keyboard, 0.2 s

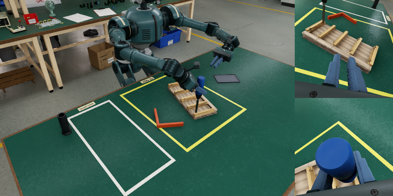R 258 602 868, 77 63 11, 15 0 -99, 35. L 387 626 1158, -66 42 -63, -69 0 72, 14. Base. Camera 1535, -1 60 80, 100 1 0

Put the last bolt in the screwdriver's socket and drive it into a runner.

R> f4 x34
